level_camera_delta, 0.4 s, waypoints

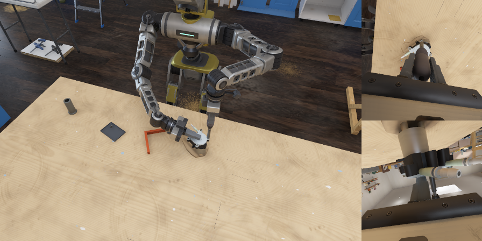R 75 890 654, 92 24 -32, 33 0 95, 0. L 126 765 662, -1 100 0, -17 0 -99, 32. Base. Camera 1002, 0 76 65, 100 1 0

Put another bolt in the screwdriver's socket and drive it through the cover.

R499508501501500502500 L499502498499500500490 B500500500
